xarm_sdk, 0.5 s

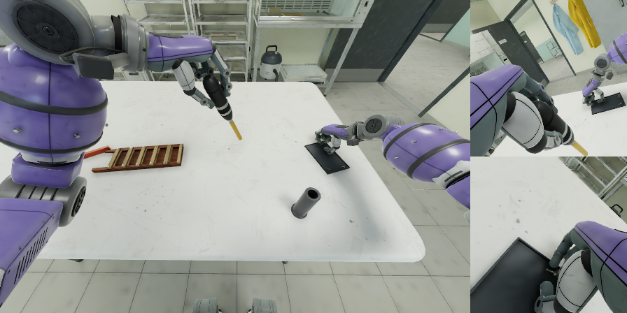R 632 -360 760, 5 3 -100, 93 36 6, 13, tips 17 27 107, 17 66 107, 7 44 74, -10 40 66. L 483 35 1072, 19 -40 -90, -54 72 -43, 22, tips 15 -25 125, 23 -62 125, 5 -61 125, -10 -43 56. Base. Head 0 50. Camera 183 0 1235, 64 0 -77, 0 -100 0
right.set_servo_cartesian([632.4, -360.4, 760.3, 176.8, -0.3, 111.1])
right.set_gripper_position(112)
right.move_thumb(17.3, 27.3, 106.6)
right.move_index(17.5, 66.1, 106.6)
right.move_middle(6.6, 43.9, 74.0)
right.move_ring(-9.7, 40.2, 65.8)
left.set_servo_cartesian([483.0, 35.3, 1071.7, -154.2, -4.4, -145.4])
left.set_gripper_position(194)
left.move_thumb(14.7, -24.7, 124.5)
left.move_index(23.4, -62.2, 125.0)
left.move_middle(5.3, -60.8, 125.4)
left.move_ring(-9.8, -43.1, 55.6)
base.move(0.0, 0.0, 0.0)
head.move(0.0, 50.0)

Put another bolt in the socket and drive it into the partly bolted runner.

right.set_servo_cartesian([630.0, -360.6, 752.9, 177.8, -0.3, 111.3])
right.set_gripper_position(123)
right.move_thumb(17.2, 27.1, 106.6)
right.move_index(16.5, 68.1, 110.6)
right.move_middle(6.6, 43.9, 74.2)
right.move_ring(-9.8, 40.7, 65.9)
left.set_servo_cartesian([477.6, -5.3, 1089.6, -154.2, -3.5, -145.5])
left.set_gripper_position(60)
left.move_thumb(15.9, -47.1, 117.8)
left.move_index(21.8, -53.4, 122.1)
left.move_middle(5.3, -49.2, 119.8)
left.move_ring(-9.8, -43.1, 55.7)
base.move(0.0, 0.2, 0.0)
